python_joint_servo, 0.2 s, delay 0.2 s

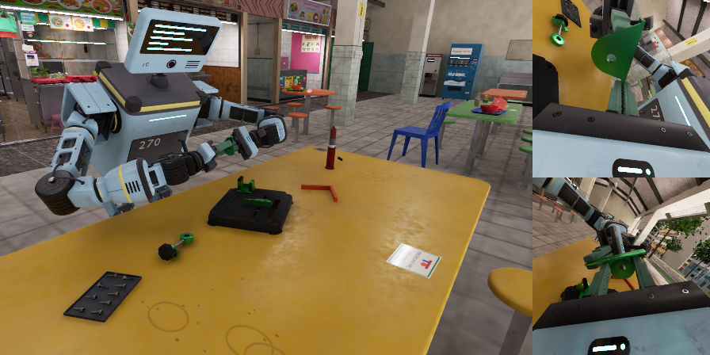R joints 85 41 -59 108 -29 35 -125, 485 -8 236, -2 99 12, 70 -7 71, 41. L joints 106 44 -80 106 154 -49 147, 441 17 211, -30 -94 -18, -71 9 70, 3. Torso joints 337. Base. Camera 1244 -763 529, -57 74 -35, 79 62 3
right.servo_j([1.478, 0.721, -1.031, 1.879, -0.508, 0.608, -2.185])
right.gripper.move(0.041)
left.servo_j([1.855, 0.775, -1.400, 1.848, 2.679, -0.852, 2.571])
left.gripper.move(0.003)
torso.move(0.337)
base.move(0.000, 0.000, 0.000)

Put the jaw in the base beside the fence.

right.servo_j([1.480, 0.721, -1.031, 1.879, -0.512, 0.610, -2.189])
right.gripper.move(0.001)
left.gripper.move(0.000)
